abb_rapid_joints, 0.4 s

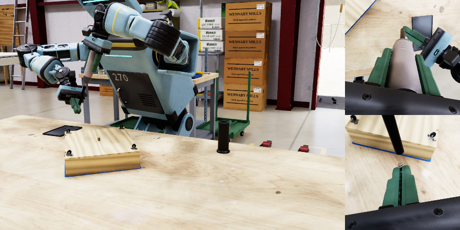R joints 119 45 -112 137 26 -32 -138, 398 -15 873, 32 76 -57, 95 -23 23, 2. L joints 131 33 -70 129 101 -89 98, 372 54 1050, 18 -30 -94, -4 -96 29, 33. Torso joints 362. Base. Camera 1254 1145 1168, -77 -60 -22, -61 79 -1
T_ROB_R: MoveAbsJ [119.0,45.3,-111.8,137.5,26.2,-32.0,-138.3], vmax, fine, tool0;
T_ROB_R: g_MoveTo 1.6;
T_ROB_L: MoveAbsJ [131.2,33.2,-69.7,128.5,101.0,-88.6,98.0], vmax, fine, tool0;
T_ROB_L: g_MoveTo 33.2;
Set_torso [362.4];
Set_base [0.0,0.0,0.0];

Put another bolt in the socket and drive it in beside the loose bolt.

T_ROB_R: MoveAbsJ [118.7,45.3,-111.7,137.1,25.5,-31.0,-138.8], vmax, fine, tool0;
T_ROB_R: g_MoveTo 0.0;
T_ROB_L: MoveAbsJ [131.3,33.2,-69.6,128.5,101.1,-88.6,98.0], vmax, fine, tool0;
T_ROB_L: g_MoveTo 0.6;
